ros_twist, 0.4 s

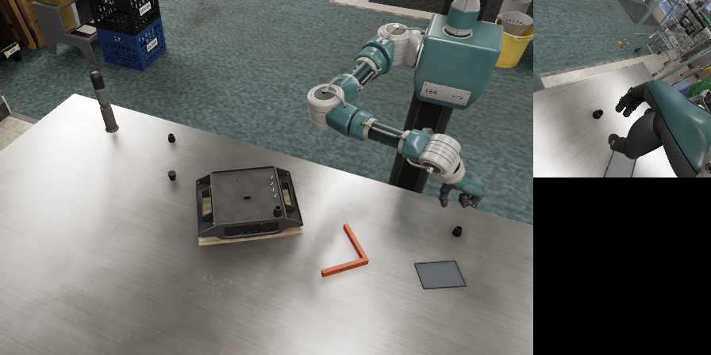R 435 112 151, -1 0 -100, -52 85 0, 36, tips 15 22 124, 24 72 125, 6 72 125, -10 40 66, -22 39 60. Base. Camera 1332 -39 1010, -65 -27 -71, -39 92 1

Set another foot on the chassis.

twist: {linear: {x: -0.035, y: 0.096, z: -0.027}, angular: {x: 0.00, y: 0.01, z: 0.70}}
gripper: {position: 0.036}
thumb: {thumb_x: 0.000, thumb_y: 0.000, thumb_z: 0.000}
index: {index_x: 0.000, index_y: 0.000, index_z: 0.000}
middle: {middle_x: 0.000, middle_y: 0.000, middle_z: 0.000}
ring: {ring_x: 0.000, ring_y: 0.000, ring_z: 0.000}
little: {little_x: 0.000, little_y: 0.000, little_z: 0.000}
cmd_vel: {linear: {x: 0.000, y: 0.000}, angular: {z: 0.000}}
